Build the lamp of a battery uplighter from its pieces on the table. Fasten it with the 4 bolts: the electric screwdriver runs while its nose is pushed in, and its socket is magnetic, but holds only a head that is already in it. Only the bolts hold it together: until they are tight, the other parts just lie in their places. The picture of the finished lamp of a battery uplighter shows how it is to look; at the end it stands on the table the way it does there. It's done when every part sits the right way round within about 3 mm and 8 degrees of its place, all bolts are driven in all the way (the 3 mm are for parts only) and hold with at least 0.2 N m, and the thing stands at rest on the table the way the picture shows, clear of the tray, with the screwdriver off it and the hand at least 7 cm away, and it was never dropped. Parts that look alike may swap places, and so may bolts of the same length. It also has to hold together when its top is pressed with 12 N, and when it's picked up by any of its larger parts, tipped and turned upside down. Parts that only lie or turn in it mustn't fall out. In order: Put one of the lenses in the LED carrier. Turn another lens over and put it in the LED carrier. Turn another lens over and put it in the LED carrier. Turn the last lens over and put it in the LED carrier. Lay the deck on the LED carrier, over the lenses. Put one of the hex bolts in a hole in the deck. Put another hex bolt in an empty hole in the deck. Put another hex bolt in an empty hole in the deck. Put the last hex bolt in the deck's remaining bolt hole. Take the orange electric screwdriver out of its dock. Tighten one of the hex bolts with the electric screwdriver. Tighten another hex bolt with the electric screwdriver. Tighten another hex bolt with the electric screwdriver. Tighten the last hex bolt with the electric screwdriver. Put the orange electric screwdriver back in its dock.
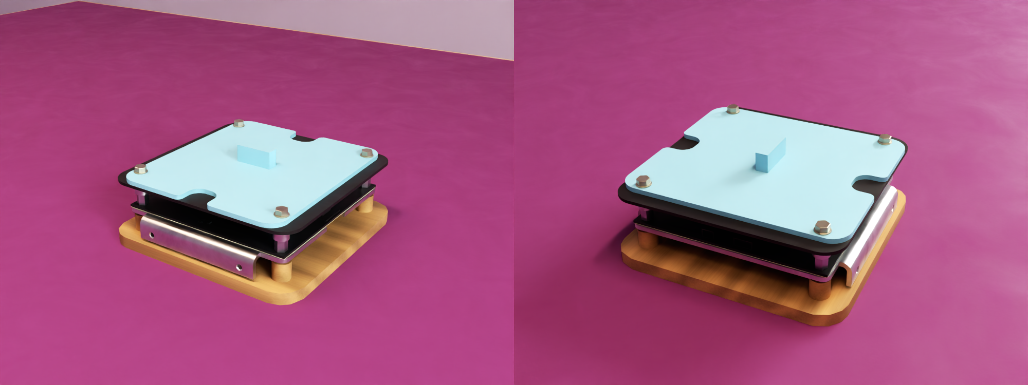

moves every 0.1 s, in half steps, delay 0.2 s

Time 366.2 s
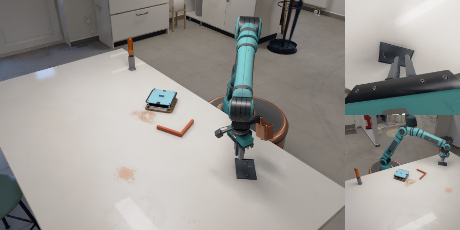C534 R572720493506600505455498589014

R530530458492488509500
R516524479
R508516493
hold
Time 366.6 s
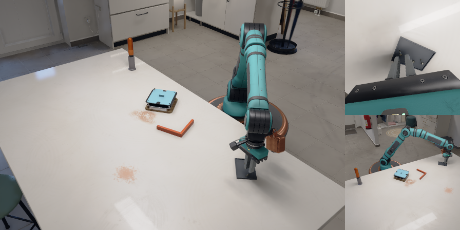C534 R578726483499600501448498585014

hold
R501496502
hold
hold
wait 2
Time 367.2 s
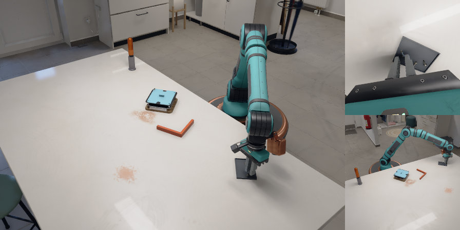C534 R578727483499600501448499585014

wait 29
R503500503498498501500
R501504504497496505500
R501508504494496508500
R501508504493496511500
R503508503494496508500
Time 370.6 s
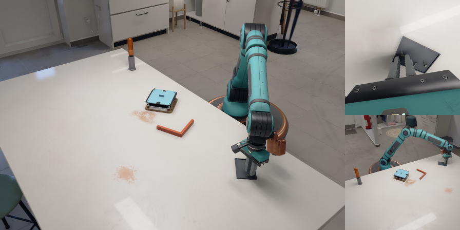C534 R578728484496600498446499584014

R503508503495496507500
R501506502
R501504502
R501504502
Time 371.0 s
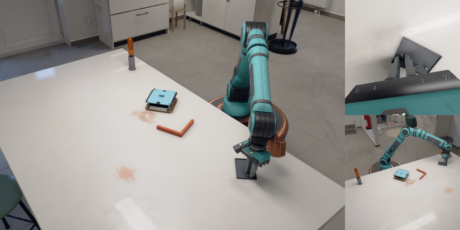C534 R579730484492600496444499583014

R501504502
R501504502
R501496502
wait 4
R501496502500500500485
hold
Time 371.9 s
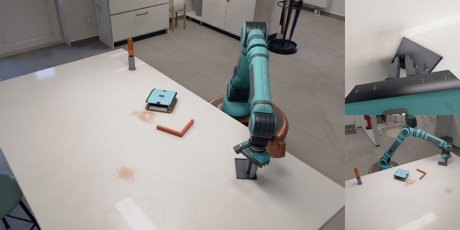C534 R578730484492600496444499583014

hold
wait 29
R500492503
R500484503
R498470504
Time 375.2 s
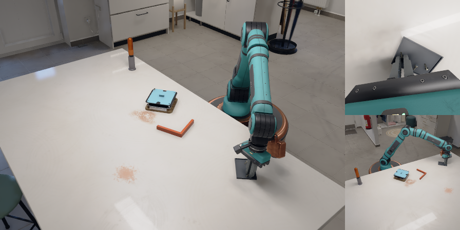C534 R578730484492600496444499583008

R492458512500502497500
R481444524503508495500
R464440541507512489500
R448444563510518484500
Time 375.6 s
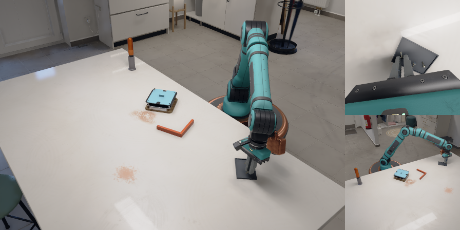C534 R577724485493600496446499584008

R434454580512522480500
R425460588512524477500
R424464589513526475500
R421470589512526474500
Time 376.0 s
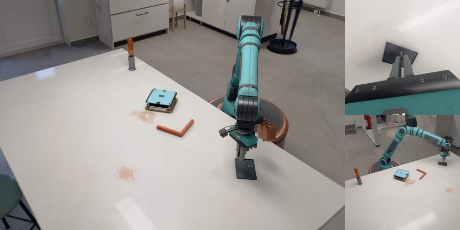C534 R566716498505600503456500590008

R422472590512526474500
R421474592509526474500
R422474593509526474500
R422476593506526474500
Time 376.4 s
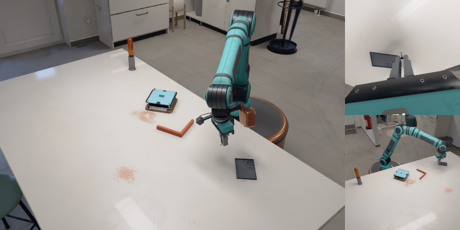C534 R552711514522597507471500596008

R421478592506526474500
R419478590505526472500
R418478592505526472500
R415476591502526472500
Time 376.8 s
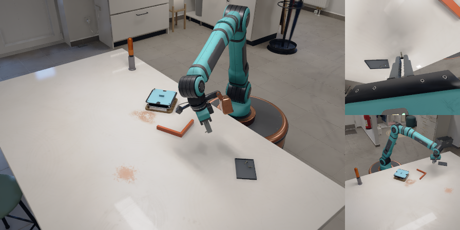C534 R535707532542591505490500599008

R415476591501526473500
R416480593499526472500
R416484593499524472500
R416486593498524473500
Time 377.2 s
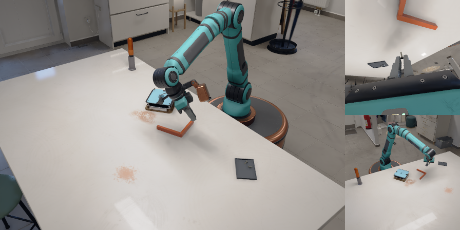C534 R522704546556583498504500600008

R416486593498526473500
R416488596495526473500
R415490597495526473500
R413490598493526474500
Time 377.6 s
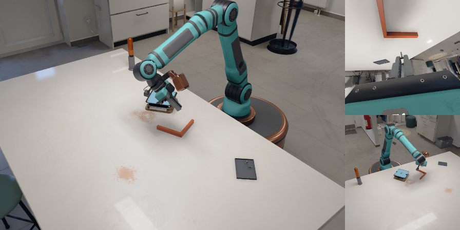C534 R507702563568572486520500598008

R411490600493526474500
R413490601491526474500
R416492601491524474500
R416494598489524475500
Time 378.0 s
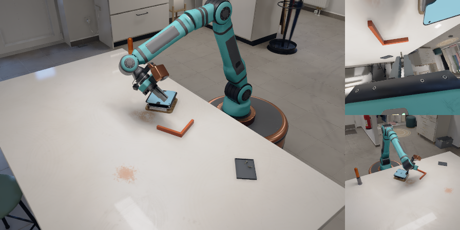C534 R489701583576557469538500592008

R421502592488524476500
R431512583487522479500
R447520567490518482500
R465528546494512487500
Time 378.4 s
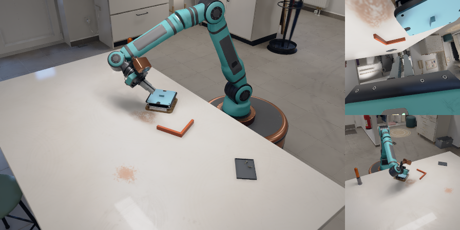C534 R475702599578542454551500586008

R481530524496508493500
R495526510
R503514503
R504506499
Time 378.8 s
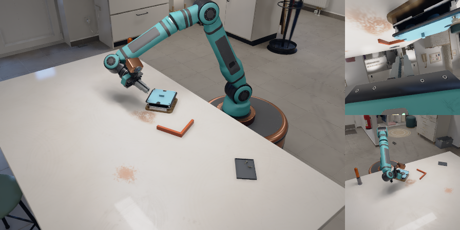C534 R471707604577537449555500583008

hold
hold
hold
hold
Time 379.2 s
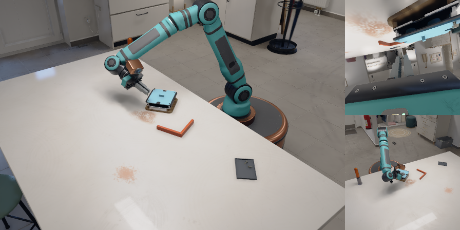C534 R472708603577538449555500583008

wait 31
R501500502
R501504502499500498500
R503512500496500495500
R504520502495500494500
R506526500495500491500
R504526502496500493500
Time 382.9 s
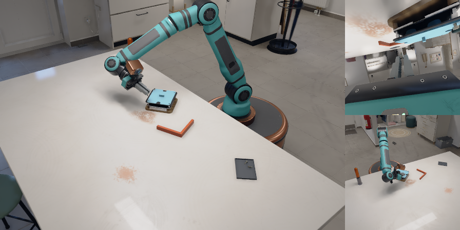C534 R472709603578536448555500583008

R503520500
R501510502499500498500
R503504500
hold
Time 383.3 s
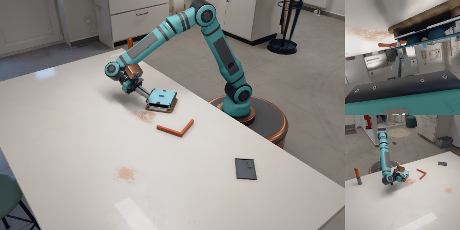C534 R472714603579532448555500583008

hold
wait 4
R501500502
R500502500
R500504500
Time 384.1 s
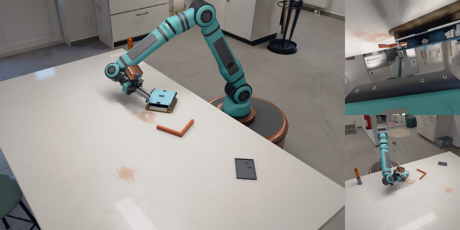C534 R472715603579532448555500583008

R500504500
R501504502
R501506502
R501496502
